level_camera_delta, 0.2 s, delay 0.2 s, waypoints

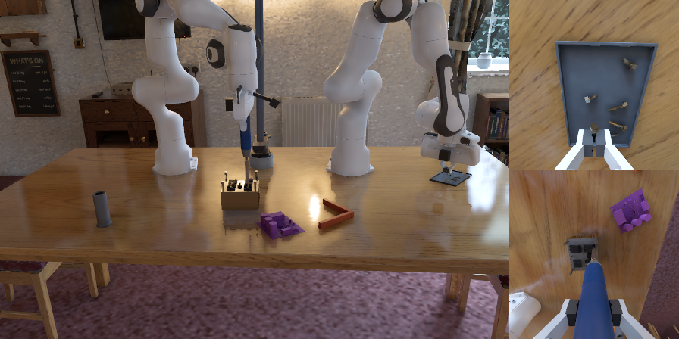R -42 303 1256, 0 100 1, -11 1 -99, 32. L 686 546 1460, 0 100 0, 71 0 -70, 3. Camera 585, -1 34 94, 100 4 0

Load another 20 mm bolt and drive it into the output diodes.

R500508500499499500468 L500500500500500500497
